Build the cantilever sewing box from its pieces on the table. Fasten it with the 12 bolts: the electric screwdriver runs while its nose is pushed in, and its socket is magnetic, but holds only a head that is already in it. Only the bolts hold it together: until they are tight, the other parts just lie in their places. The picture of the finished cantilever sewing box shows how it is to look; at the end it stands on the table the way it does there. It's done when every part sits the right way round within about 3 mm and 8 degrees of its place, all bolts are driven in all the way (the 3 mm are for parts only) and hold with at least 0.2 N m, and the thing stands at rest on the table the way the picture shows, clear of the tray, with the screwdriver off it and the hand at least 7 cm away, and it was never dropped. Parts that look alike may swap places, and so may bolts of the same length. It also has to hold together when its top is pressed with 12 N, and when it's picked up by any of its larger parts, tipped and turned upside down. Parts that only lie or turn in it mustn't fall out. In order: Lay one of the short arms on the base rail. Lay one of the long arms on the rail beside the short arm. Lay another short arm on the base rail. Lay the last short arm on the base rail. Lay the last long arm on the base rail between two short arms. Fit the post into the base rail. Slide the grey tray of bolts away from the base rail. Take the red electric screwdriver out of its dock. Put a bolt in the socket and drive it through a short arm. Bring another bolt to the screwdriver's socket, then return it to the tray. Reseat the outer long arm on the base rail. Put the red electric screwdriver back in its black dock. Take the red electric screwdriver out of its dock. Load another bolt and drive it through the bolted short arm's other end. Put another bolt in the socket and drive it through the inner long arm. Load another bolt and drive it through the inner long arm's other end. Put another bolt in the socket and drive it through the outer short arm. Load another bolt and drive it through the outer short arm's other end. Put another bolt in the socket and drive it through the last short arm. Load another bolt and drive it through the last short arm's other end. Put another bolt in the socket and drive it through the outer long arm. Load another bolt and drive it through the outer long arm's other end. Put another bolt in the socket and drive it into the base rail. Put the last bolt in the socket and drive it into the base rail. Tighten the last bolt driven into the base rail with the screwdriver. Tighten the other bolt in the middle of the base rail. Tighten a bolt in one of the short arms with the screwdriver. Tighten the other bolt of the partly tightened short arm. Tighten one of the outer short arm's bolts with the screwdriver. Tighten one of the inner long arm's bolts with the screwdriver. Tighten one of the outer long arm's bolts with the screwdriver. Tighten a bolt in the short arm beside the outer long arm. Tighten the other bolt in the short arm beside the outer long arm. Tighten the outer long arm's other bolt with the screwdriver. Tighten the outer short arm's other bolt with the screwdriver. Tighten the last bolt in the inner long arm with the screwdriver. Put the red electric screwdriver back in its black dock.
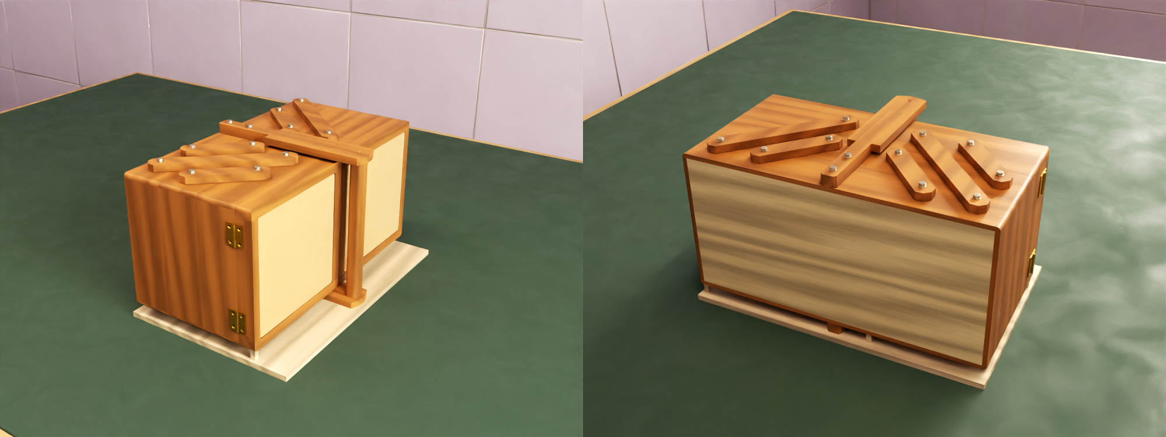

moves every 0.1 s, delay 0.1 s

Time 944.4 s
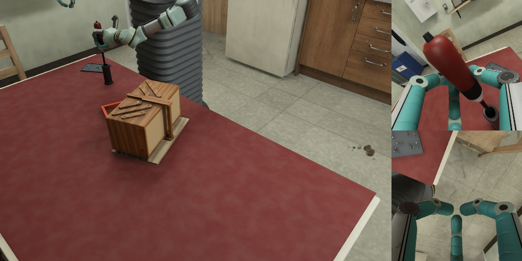C538 R320637718490599498433495574012t500486632i512507632m488507633e322580790 L379647625418521553554501584017t500528645i505491640m494491640e491606609

L501525501t499472486
L501528500t499472486
L501531500t499472486
L501530501t499472486m512517488
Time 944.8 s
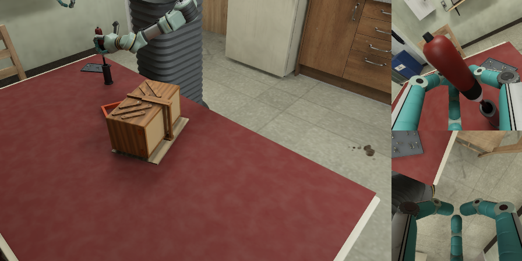C538 R320637718490599498433495574012t500486632i512507632m488507633e322580790 L379655625418521553554501584017t500528645i505491640m494491640e489610610

L501527501t499472486
L501523502t499472486
L501516501t499472486
L501510501t499472486
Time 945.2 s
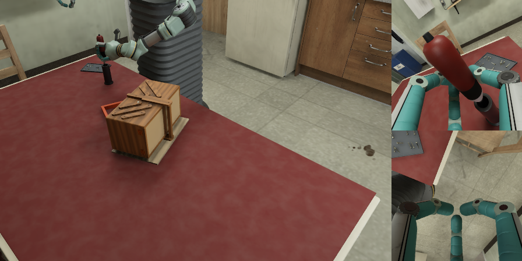C538 R320637718490599498433495574012t500486632i512507632m488507633e322580790 L379663625418521553554501584017t500528645i505491640m494491640e487616611

Lt499472486
L501501501t499472486
Lt499472486
Lt499472486
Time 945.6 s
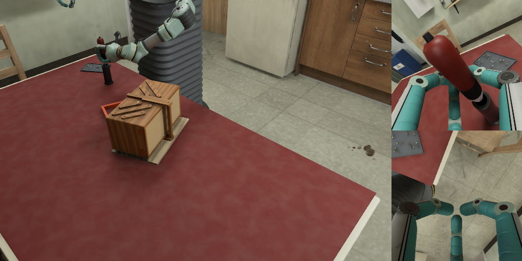C538 R320637718490599498433495574012t500486632i512507632m488507633e322580790 L379666625418521553554501584017t500528645i505491640m494491640e486618612

Lt499472486
Lt499472486
Lt499472486
Lt499472486
Lt499472486
Lt499472486
L501499501t499472486
L502501501t499472486
L502503501t499472486
L501505501t499472486
L501505501t499472486
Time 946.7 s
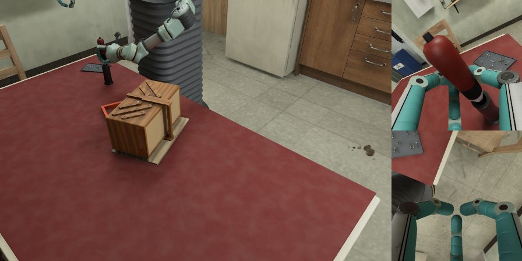C538 R320637718490599498433495574012t500486632i512507632m488507633e322580790 L379666625418521553554501584017t500528645i505491640m494491640e486618612

L501506501t499472486
L502505501t499472486
L502505501t499472486
L502503501t499472486
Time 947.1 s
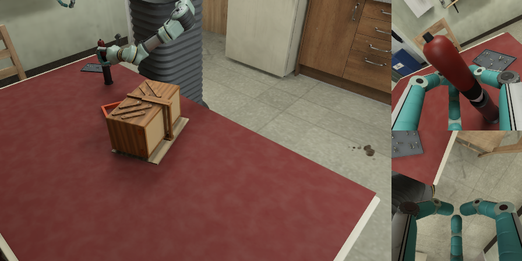C538 R320637718490599498433495574012t500486632i512507632m488507633e322580790 L379669625418521553554501584017t500528645i505491640m494491640e486620613

L501503501t499472486
L501503501t499472486
L501503501t499472486
L501503501t499472486
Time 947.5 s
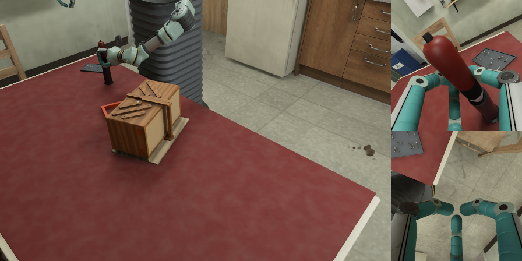C538 R320637718490599498433495574012t500486632i512507632m488507633e322580790 L379670625418521553554501584017t500528645i505491640m494491640e485621613

Lt499472486
Lt499472486
L501498501t499472486
L501498500t499472486
Lt499472486
Lt499472486
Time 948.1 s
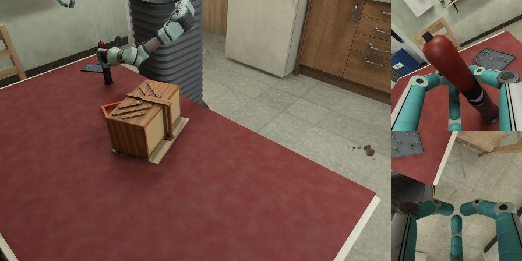C538 R320637718490599498433495574012t500486632i512507632m488507633e322580790 L379671625418521553554501584017t500528645i505491640m494491640e485621613

Lt499472486
Lt499472486
Lt499472486
Lt499472486
Lt499472486
Lt499472487
Lt499472487
Lt499472486
Lt499472486
Lt499472486
Lt499472486
Lt499472487
Lt499472487
hold
Lt499472486
Lt499472486m513516488
Lt499472486
Lt499472486
Lt499472486
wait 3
Lt499472487
Lt499472487
Lt499472487
Lt499472487
Lt499472487
Lt499472487
Lt499472486
